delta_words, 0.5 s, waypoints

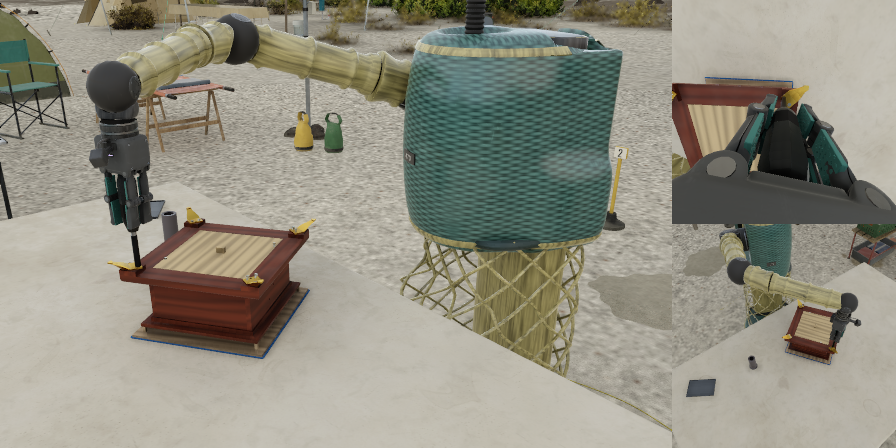R -381 402 1064, 0 100 -1, -87 0 50, 29. Base. Camera 661, 0 37 93, 100 1 0

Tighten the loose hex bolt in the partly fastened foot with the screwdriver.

R down 6 tipright 1 close 29 B500500500
